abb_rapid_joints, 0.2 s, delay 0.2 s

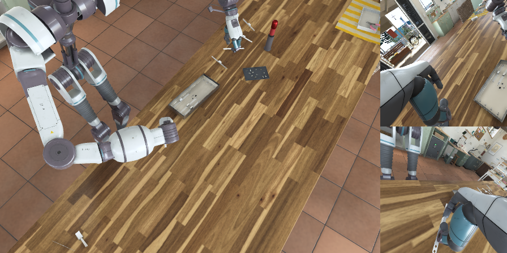R joints 77 34 -84 92 103 -70 -79, 567 -19 74, 0 0 -100, -62 78 0, 5, tips 24 39 133, 27 73 135, 9 56 79. L joints 36 86 -26 105 95 -49 -17, 603 520 282, 0 0 -100, -87 50 0, 17, tips 24 -32 134, 25 -85 135, 8 -54 93. Torso joints 527. Base. Camera 1118 -587 1469, -30 42 -86, 82 58 0
T_ROB_R: MoveAbsJ [77.3,34.0,-84.4,92.0,102.6,-70.3,-79.0], vmax, fine, tool0;
T_ROB_R: g_MoveTo 5.0;
T_ROB_R: Set_thumb [24.5,39.2,133.2];
T_ROB_R: Set_index [27.1,73.1,134.8];
T_ROB_R: Set_middle [8.7,56.1,78.9];
T_ROB_L: MoveAbsJ [35.7,86.4,-26.2,105.2,95.2,-49.2,-17.1], vmax, fine, tool0;
T_ROB_L: g_MoveTo 17.4;
T_ROB_L: Set_thumb [24.0,-32.0,133.5];
T_ROB_L: Set_index [25.3,-85.0,135.0];
T_ROB_L: Set_middle [8.3,-54.4,92.8];
Set_torso [527.4];
Set_base [0.0,0.0,0.0];

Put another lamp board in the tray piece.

T_ROB_R: MoveAbsJ [78.0,28.5,-86.1,94.8,96.9,-61.0,-60.7], vmax, fine, tool0;
T_ROB_R: g_MoveTo 0.0;
T_ROB_R: Set_thumb [25.9,43.2,131.3];
T_ROB_R: Set_index [27.8,69.3,133.0];
T_ROB_R: Set_middle [8.8,55.6,79.4];
T_ROB_L: MoveAbsJ [35.7,86.5,-26.2,105.2,95.3,-49.2,-17.2], vmax, fine, tool0;
T_ROB_L: g_MoveTo 17.9;
T_ROB_L: Set_thumb [23.8,-31.7,133.5];
T_ROB_L: Set_index [25.2,-85.1,135.0];
T_ROB_L: Set_middle [8.3,-54.5,92.9];
Set_base [0.0,-0.1,0.0];
